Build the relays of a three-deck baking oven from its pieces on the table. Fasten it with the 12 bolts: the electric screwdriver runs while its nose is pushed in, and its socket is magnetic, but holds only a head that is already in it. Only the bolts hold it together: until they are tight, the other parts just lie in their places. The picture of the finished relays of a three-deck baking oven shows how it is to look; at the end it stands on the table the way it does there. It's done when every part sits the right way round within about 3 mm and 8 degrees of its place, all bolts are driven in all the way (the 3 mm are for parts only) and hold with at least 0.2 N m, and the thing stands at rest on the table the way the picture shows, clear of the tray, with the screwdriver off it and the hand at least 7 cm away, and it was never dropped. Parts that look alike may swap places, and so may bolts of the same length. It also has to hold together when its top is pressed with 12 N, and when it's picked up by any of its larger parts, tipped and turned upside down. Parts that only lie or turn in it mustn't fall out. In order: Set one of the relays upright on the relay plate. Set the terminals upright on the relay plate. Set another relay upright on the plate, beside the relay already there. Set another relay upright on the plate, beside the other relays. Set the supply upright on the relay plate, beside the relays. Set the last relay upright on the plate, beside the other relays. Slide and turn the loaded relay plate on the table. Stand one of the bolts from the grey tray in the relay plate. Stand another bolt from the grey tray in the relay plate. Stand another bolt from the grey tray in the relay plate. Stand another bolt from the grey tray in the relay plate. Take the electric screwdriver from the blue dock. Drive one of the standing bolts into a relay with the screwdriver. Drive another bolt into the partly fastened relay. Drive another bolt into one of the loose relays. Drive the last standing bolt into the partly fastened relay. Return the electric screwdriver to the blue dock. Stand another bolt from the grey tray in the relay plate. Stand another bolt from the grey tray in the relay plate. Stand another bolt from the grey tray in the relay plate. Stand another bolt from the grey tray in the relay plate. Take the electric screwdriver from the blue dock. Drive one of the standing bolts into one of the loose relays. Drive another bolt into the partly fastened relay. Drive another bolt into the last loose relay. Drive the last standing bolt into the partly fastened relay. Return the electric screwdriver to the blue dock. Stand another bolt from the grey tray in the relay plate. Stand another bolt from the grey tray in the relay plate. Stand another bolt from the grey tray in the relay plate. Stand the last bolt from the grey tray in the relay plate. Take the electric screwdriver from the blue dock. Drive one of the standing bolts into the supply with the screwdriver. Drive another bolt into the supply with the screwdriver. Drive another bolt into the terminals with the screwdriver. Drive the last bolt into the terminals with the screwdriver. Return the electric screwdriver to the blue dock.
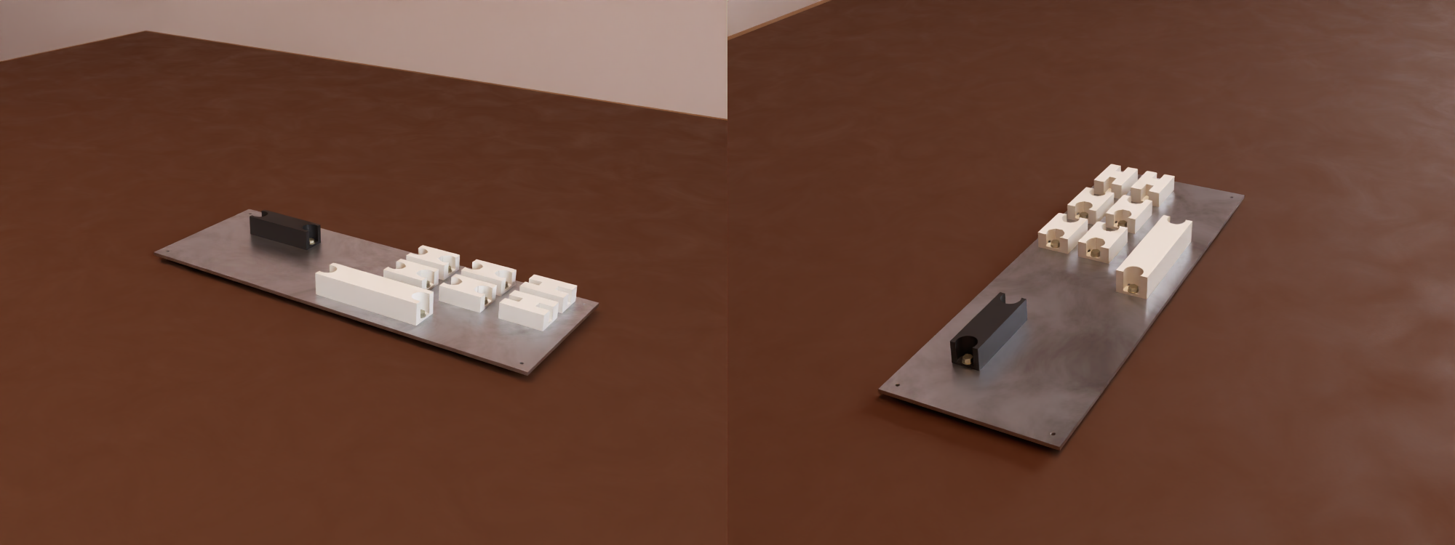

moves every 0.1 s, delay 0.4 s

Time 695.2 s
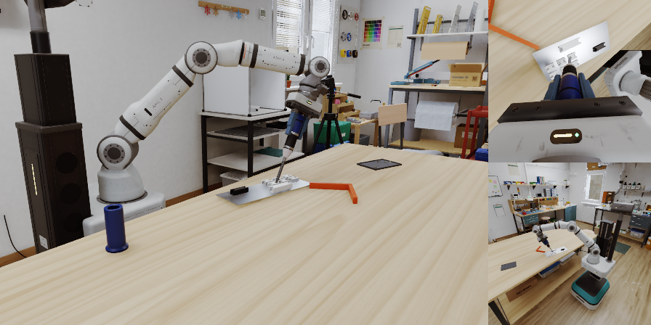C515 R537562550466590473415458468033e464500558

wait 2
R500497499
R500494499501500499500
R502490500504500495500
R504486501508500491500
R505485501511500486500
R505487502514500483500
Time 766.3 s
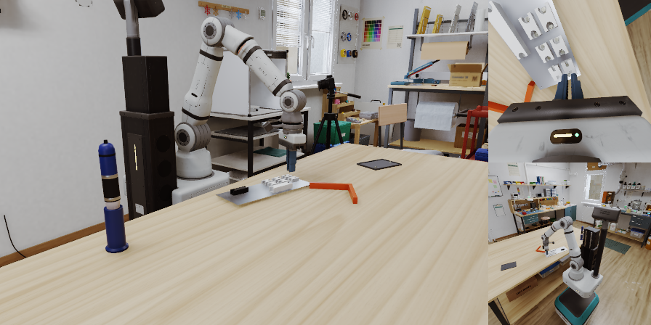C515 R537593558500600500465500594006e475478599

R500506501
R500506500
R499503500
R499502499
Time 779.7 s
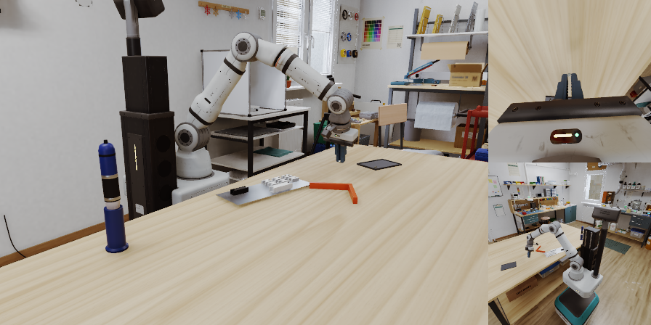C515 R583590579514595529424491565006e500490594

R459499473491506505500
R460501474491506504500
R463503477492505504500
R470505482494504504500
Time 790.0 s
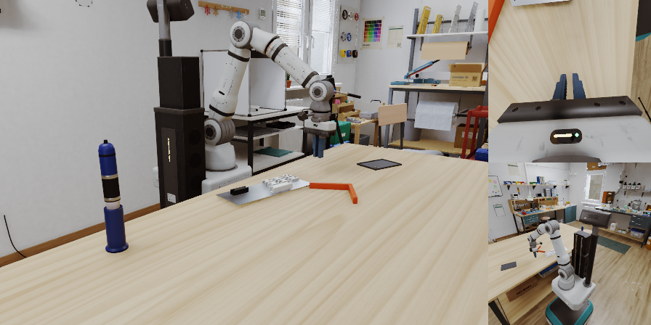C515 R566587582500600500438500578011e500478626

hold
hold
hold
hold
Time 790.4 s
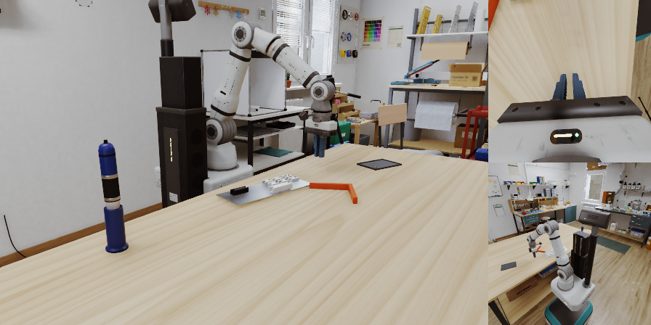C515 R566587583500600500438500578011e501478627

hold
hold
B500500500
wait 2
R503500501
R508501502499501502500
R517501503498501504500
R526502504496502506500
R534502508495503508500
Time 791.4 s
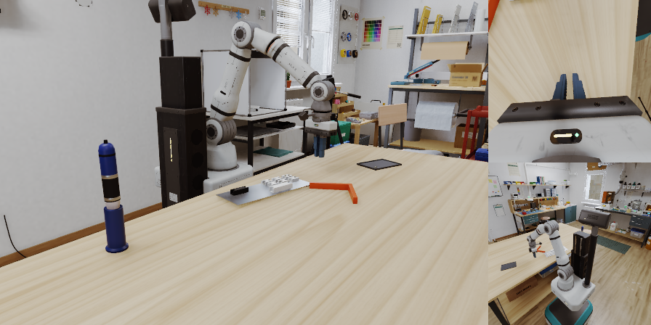C515 R566586583500600500438500578011e501478627

R540502511494503509500
R543502511494504509500
R544503510494504510500
R544503510493504510500
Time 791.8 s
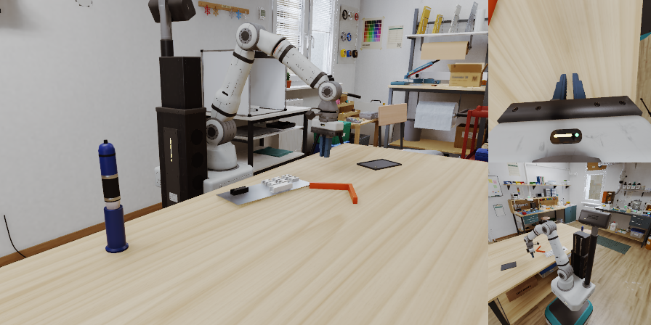C515 R573587584495600497439499579011e507480626

R544504511493504510500
R543503511493503509500
R544504509493503509500
R541506508493503509500
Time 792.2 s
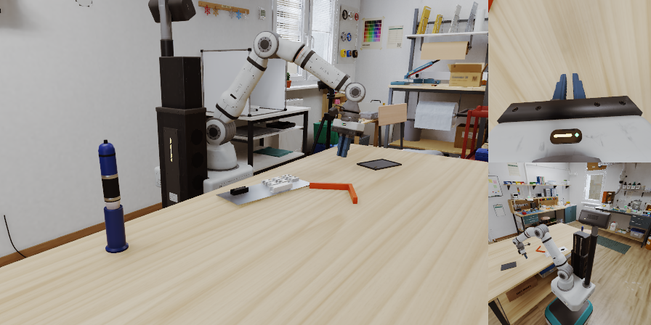C515 R590588588480598490444497583011e524489625

R537511507494503508500
R528513507495502506500
R518514505497501504500
R510512502
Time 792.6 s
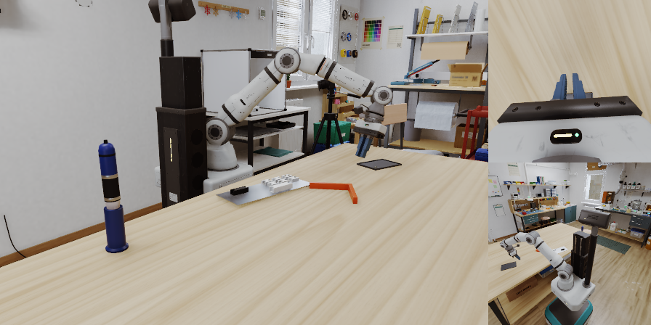C515 R608589592466592481448498586011e543504627

R504510499499500500500
R500506499
hold
R500500500
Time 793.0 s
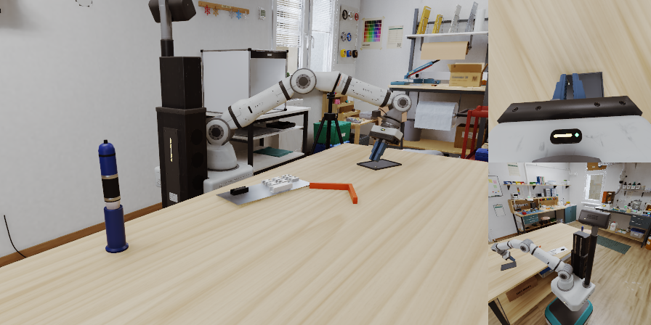C515 R621594595457587476451499587011e557522628

hold
hold
hold
hold
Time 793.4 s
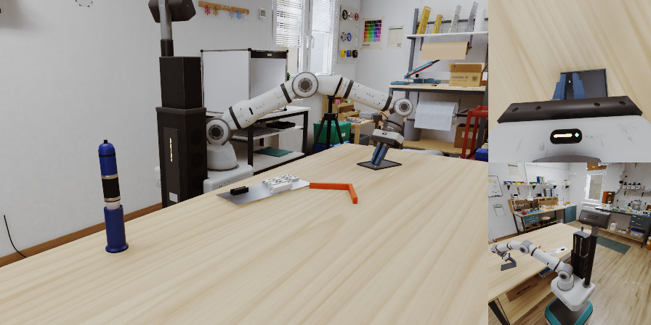C515 R622597595456587476451500587011e558524628

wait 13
R499502500
R499504500500499500500
R498505499
R499504499500499500500
R500503499
R500502500
hold
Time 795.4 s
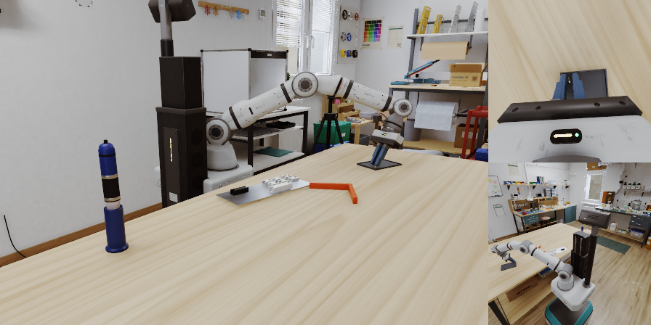C515 R621598595457587475451500587011e558524628

R500500500
R500500500500500500489
hold
hold
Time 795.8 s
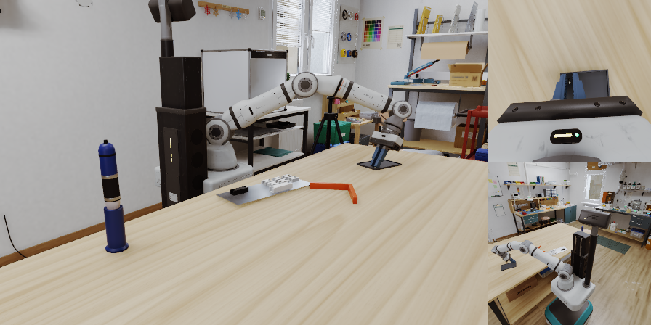C515 R621599595457587475450500587011e558524628

hold
hold
hold
hold
hold
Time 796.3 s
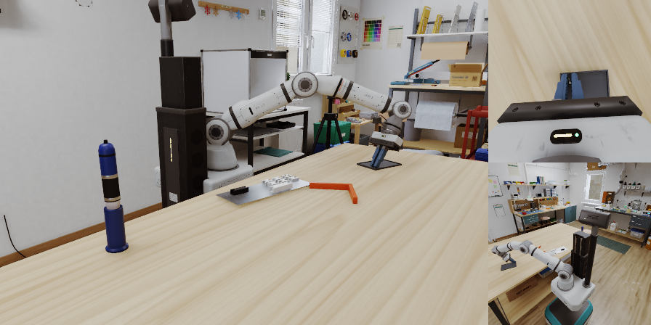C515 R621599595457587475450500587007e558524628

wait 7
R500497500
R499493499
R497488497
R493485495501500499500
R484485491502500498500
R475487487502501496500
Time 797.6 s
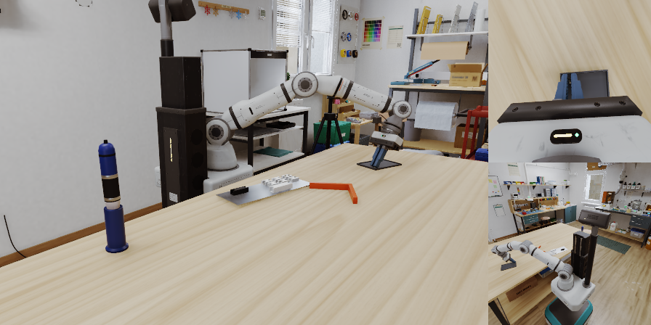C515 R621599595457587475450500587006e558524628

R466491482503501495500
R461495479503501494500
R457497477503501493500
R456498477504502493500
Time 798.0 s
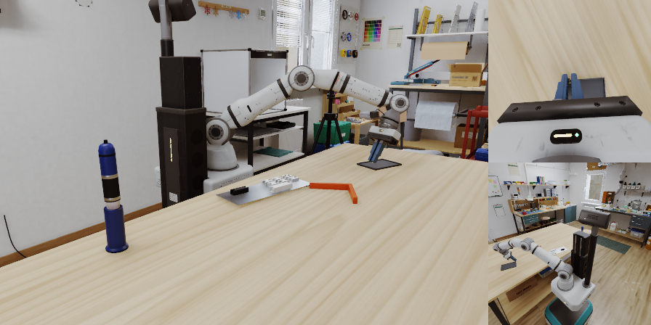C515 R616593592459588477450500587006e554518627

R456498477504502493500
R456498477504502493500
R456499476503501493500
R456499474503501493500
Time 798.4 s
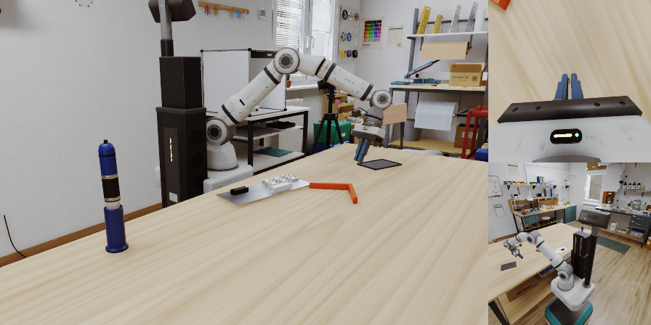C515 R600591583467592481452501588006e540502624

R456498474504501493500
R457496474504502493500
R456497475503502494500
R455499476503501494500
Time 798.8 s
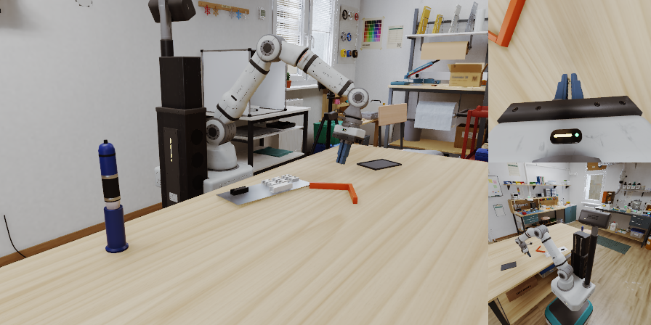C515 R581591573477596486454501589006e524491620

R454499476504501493500
R454499474504501493500
R456500477504502494500
R461501481503502495500
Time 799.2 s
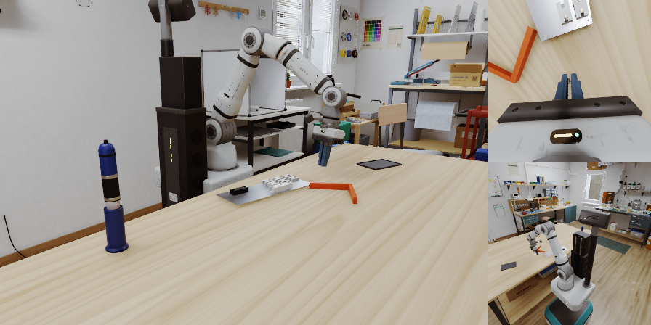C515 R563590563486599492456501590006e510484617

R469504485502501496500
R479506488501500497500
R489507494501500499500
R496506498
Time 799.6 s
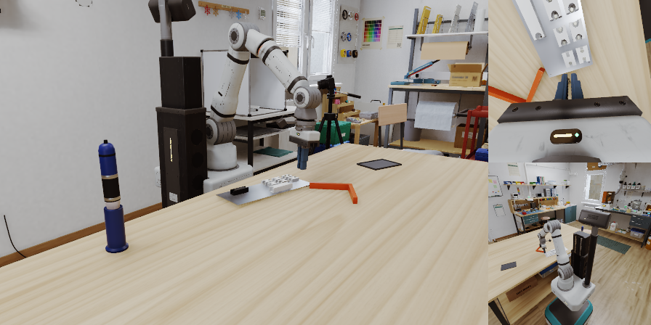C515 R544590553496600498458500591006e498480615

hold
hold
hold
hold
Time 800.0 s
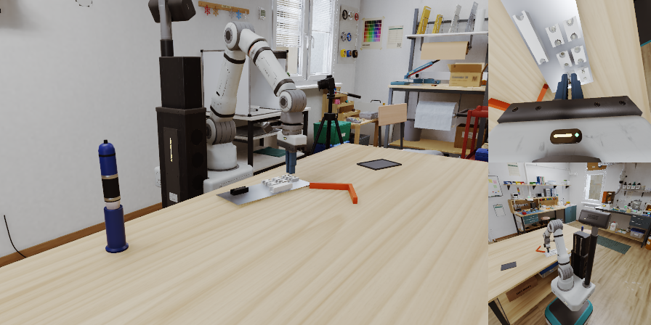C515 R536592549500600500459500591006e494480613

R500500500
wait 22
R500501501500501500500
R500503502
R499505501500501500500
R499505501500501500500
R500505500
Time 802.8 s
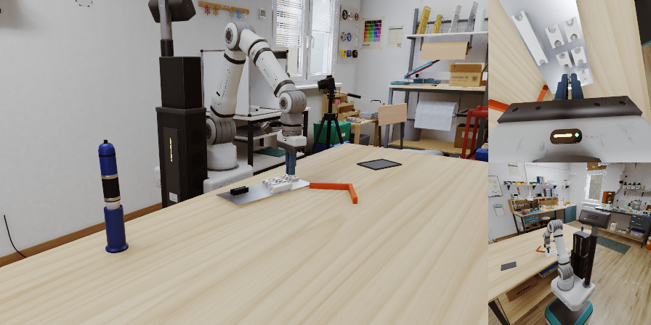C515 R536593549500600500459500591006e494480613

R501505500
R501504500
hold
R500500500500500500514
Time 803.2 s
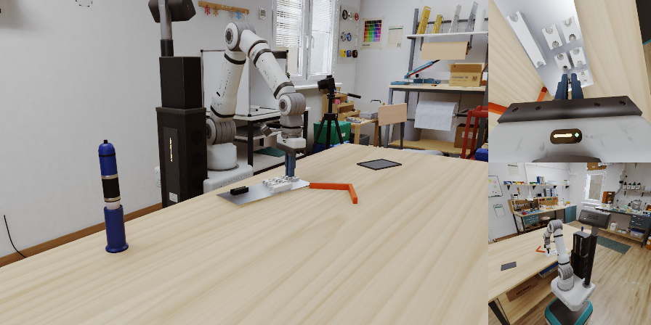C515 R535595550500600500460500592006e494481612

R500500500500500500505
hold
hold
hold
hold
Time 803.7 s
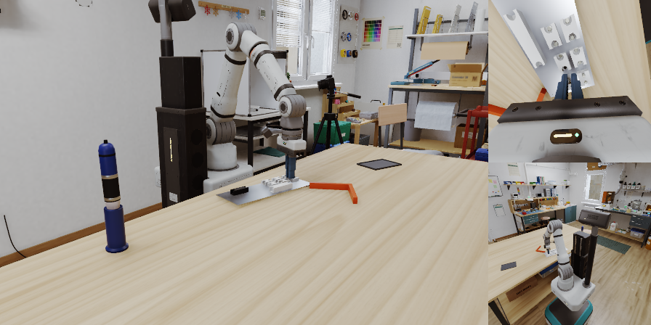C515 R536596550500600500460500592006e495481612

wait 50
R500497500
R500492500
R500486500
R500482500
R500482501
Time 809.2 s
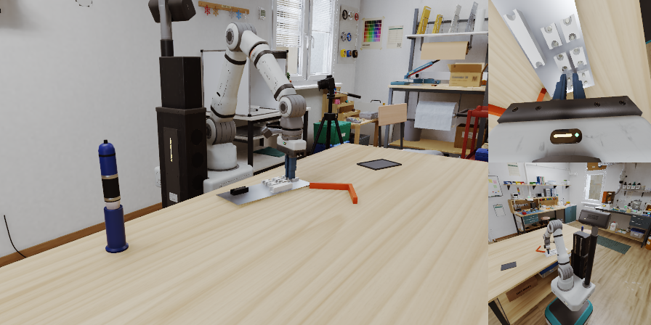C515 R536596550500600500460500592011e495481612

R500484501
R500489500
hold
R500499500
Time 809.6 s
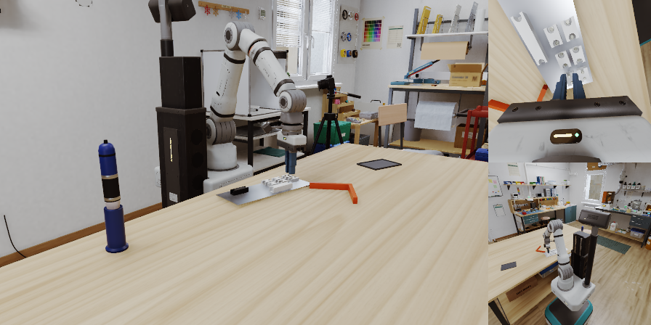C515 R536591550500600500460500592011e493480614

hold
hold
hold
hold
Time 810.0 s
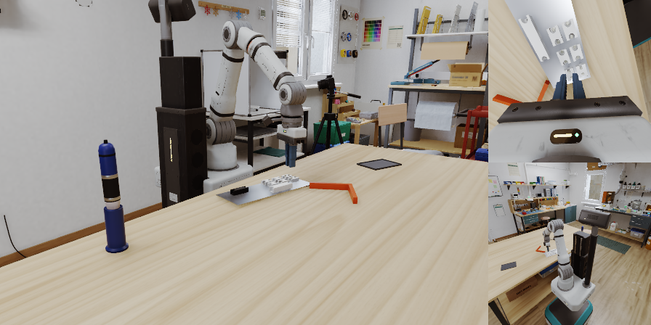C515 R536586550500600500460500592011e492479616

B496500500
B491500500
B486500500
B480500500
B474500499
B469500499
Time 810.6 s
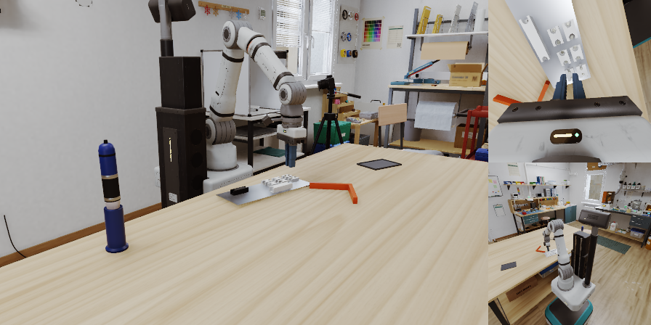C515 R535586549500600500460500592011e492479616

B464500499
B460500499
R499500499 B456500498
B452500498
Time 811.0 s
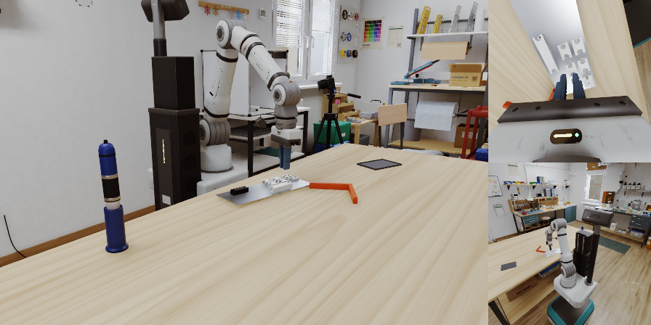C515 R529586542500600500460500592011e486479609

R499500499 B449500498
B447500497
R499500500 B445501497
B443501497
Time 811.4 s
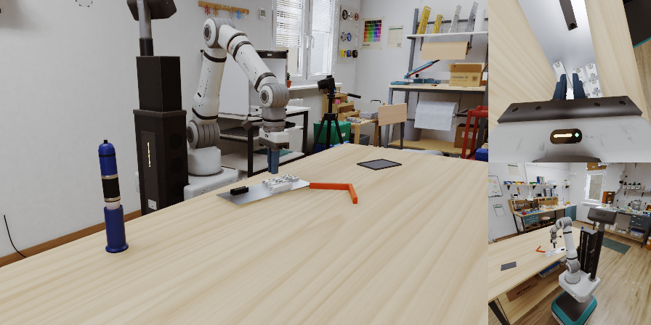C515 R518586528500600500460500592011e476479597

R499500499500501500500 B442501497
R500500500 B443501498
R500500501500500500500 B443501498
R501500502 B444501499
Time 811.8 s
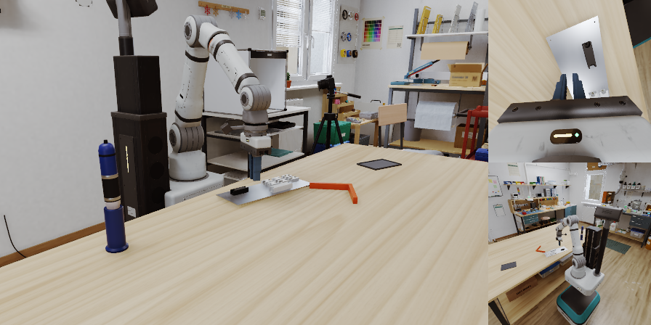C515 R503586511500600500461500592011e462479580

B446501500
R502500502 B449501501
B451501501
R501499502500499500500 B454501502
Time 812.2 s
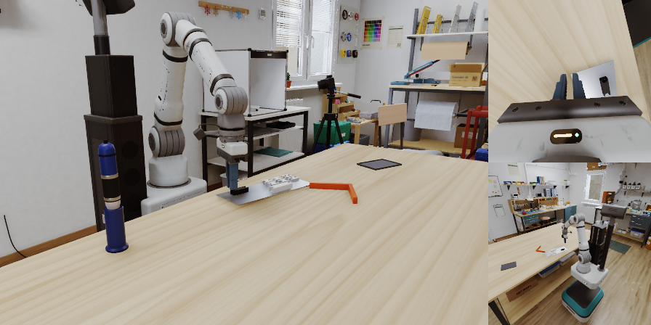C515 R487586492500600500462500592011e446479561

B458501502
B463501502
B468501502
B473501502
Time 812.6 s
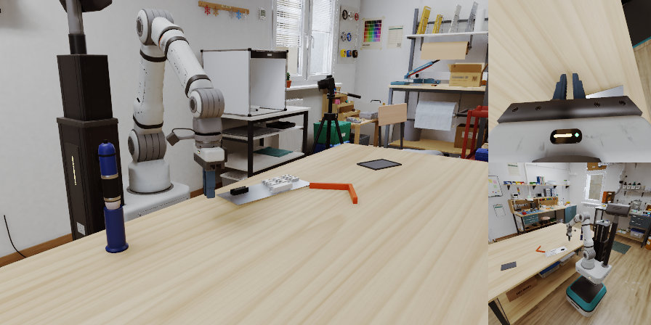C515 R473586475500600500462500592011e432479544

R501500501 B478501502
B483501502
B489501502
hold
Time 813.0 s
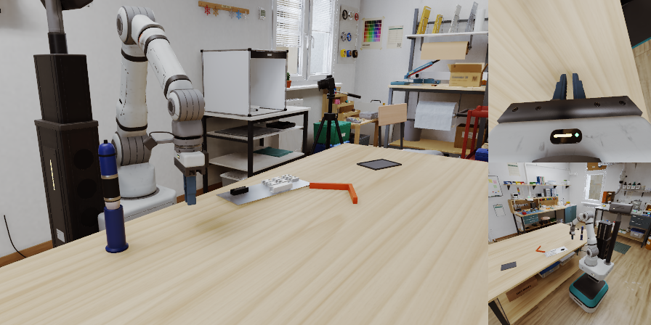C515 R464586464500600500461500592011e422479532

hold
hold
hold
hold
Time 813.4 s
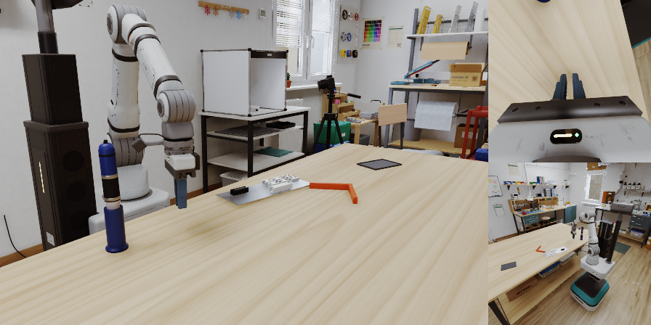C515 R460586460500600500461500592011e417479527

hold
hold
hold
hold
hold
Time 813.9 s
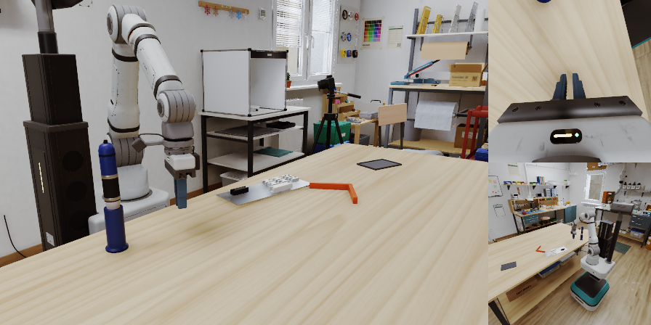C515 R460586460500600500461500592011e417479527

B500500500
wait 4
R499499501500500500506
R496495502500498500500
R492490505500495500512
R484483508500490500500
R476477511500487500507
R469470516500484500500
R466465517500481500510
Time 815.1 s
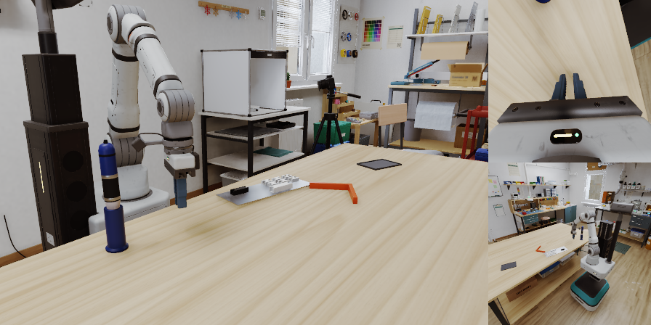C515 R459586460500600500460500592017e416478527

R467464513500478500500
R471465505500476501510
R475467497501474501500
R476467491501472501510
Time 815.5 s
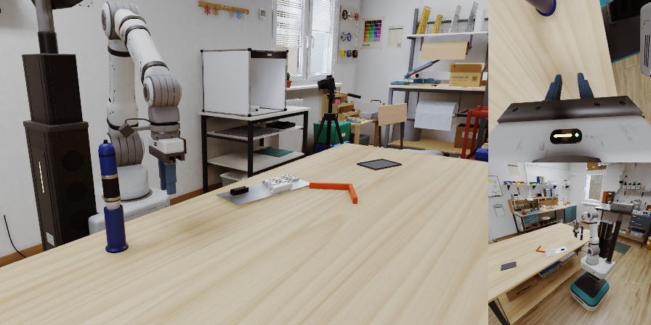C515 R450577465500600500445500583030e409475537

R477468485500471500500
R478468482500470500509
R481470478500470501500
R485473475500470501508
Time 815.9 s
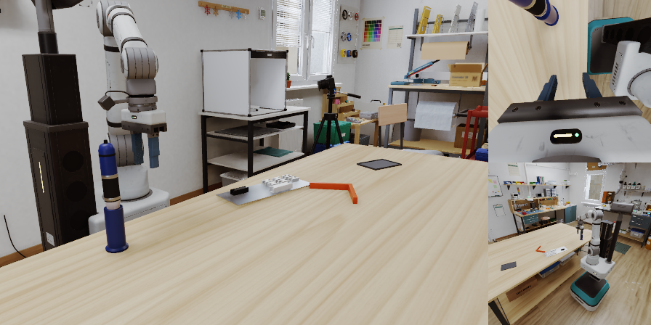C515 R438562468501600500420501560049e402473548

R492477470500472501500
R498483466500473500500
R502491462500476500500
R504498463500480500500
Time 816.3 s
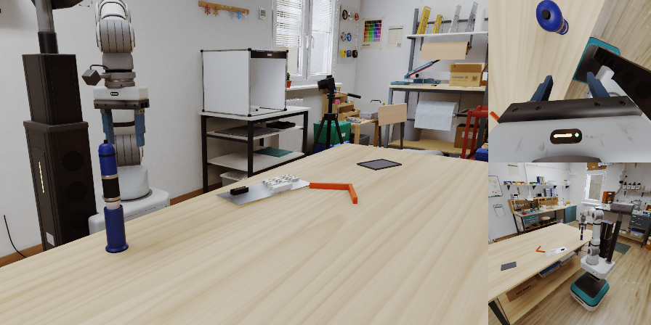C515 R429548461501600500402501521066e401473548

R504507470500485500500
R503515479499489500505
R501520489
R501520496
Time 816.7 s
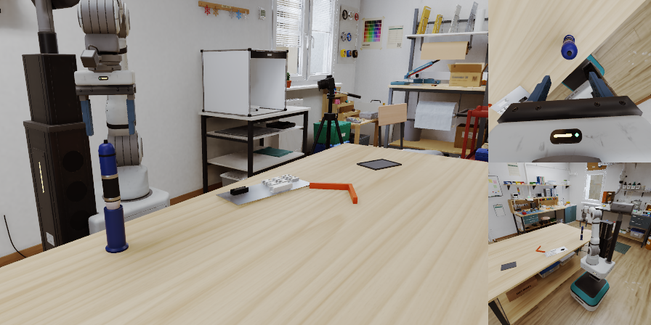C515 R427541447501600500402501482074e403474537

R500516500500500500496
R500511501
hold
R501502501
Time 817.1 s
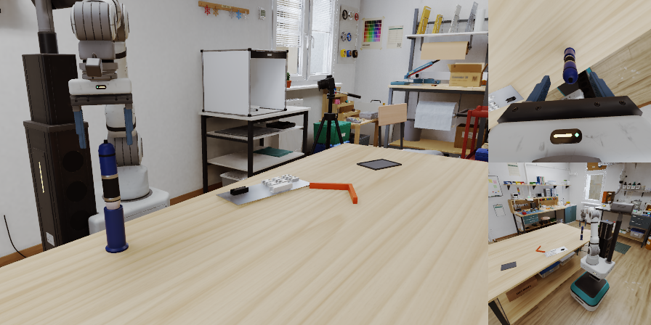C515 R428546437501600500406501466080e405477527

hold
hold
hold
hold
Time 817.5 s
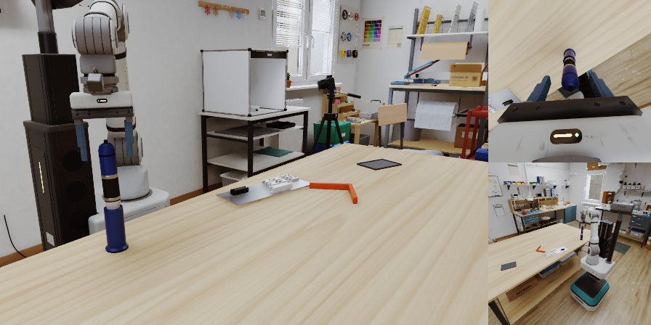C515 R428551437501600500406501466076e405477526

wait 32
R500500500
R500503499
R500507499500500499496
R500512500
R499514501499500499484
R500514501
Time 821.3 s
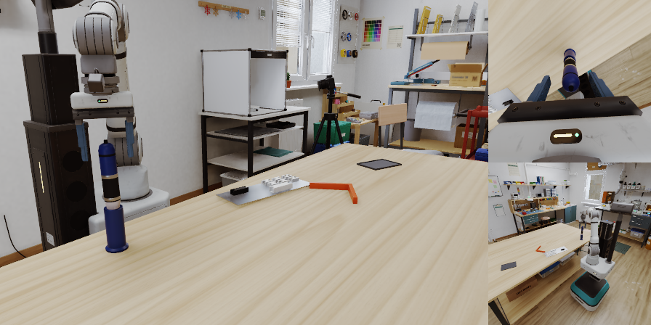C515 R428551438501600500406501466076e405477527

R500512500500500499485
R500512500
R499511500
R499508500
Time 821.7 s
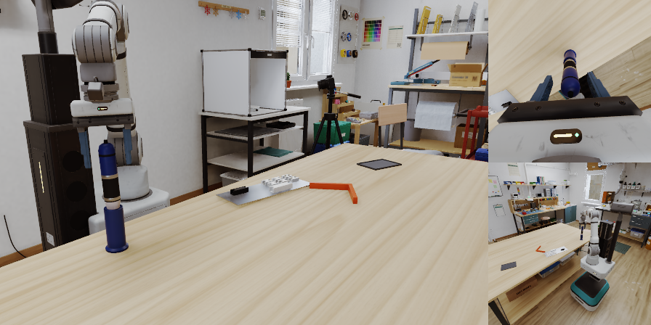C515 R428556437502600500406502466063e405477526

R500506500
R500503500
hold
R500499500500500500460
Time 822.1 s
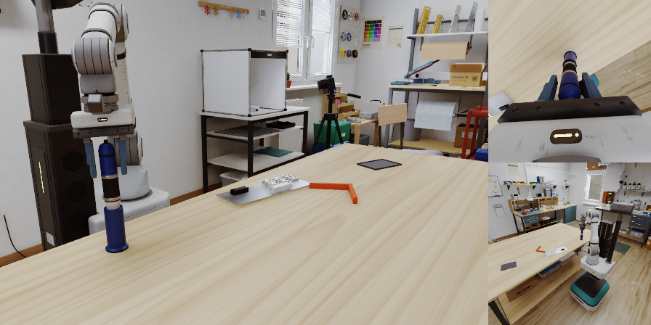C515 R428561437503600500406502466048e405478525

R500500500500500500460
R500500500500500500460
R500500500500500500460
R500500500500500500467
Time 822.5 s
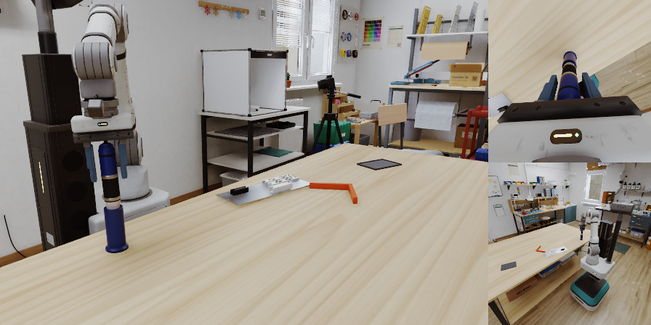C515 R427562437503600500406502466048e405478525

hold
hold
hold
hold
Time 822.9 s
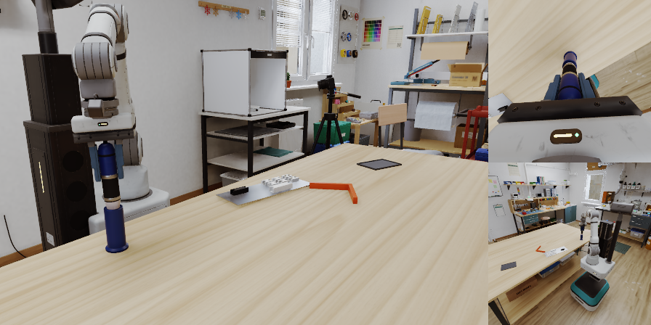C515 R428562437503600500406503466033e405478524

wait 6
R500497500
R500492500
R500484500
R500474499
R501466499
R501458500
R502455503
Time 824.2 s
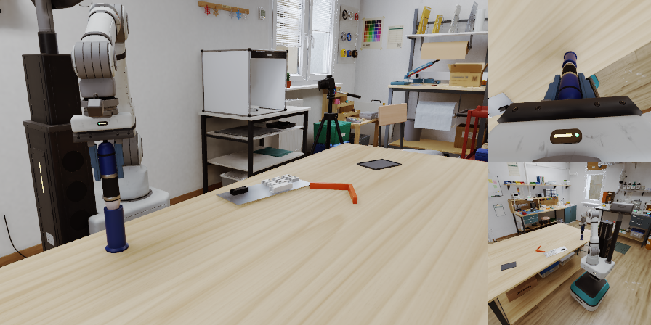C515 R427561437503600500406503466033e405478525

R505458508
R510468514
R518480521
R524490528
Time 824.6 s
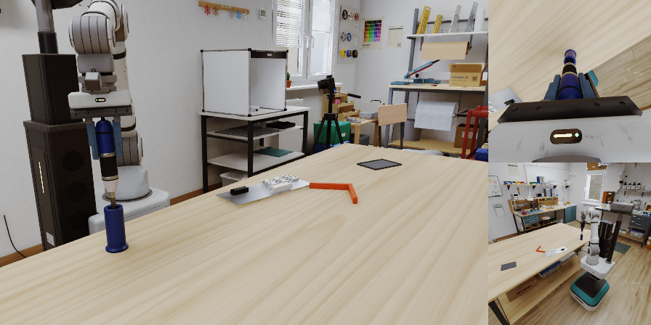C515 R428548437503600500406503466033e405477527

R529499533
R531503537
R533505539500500500500
R534505540
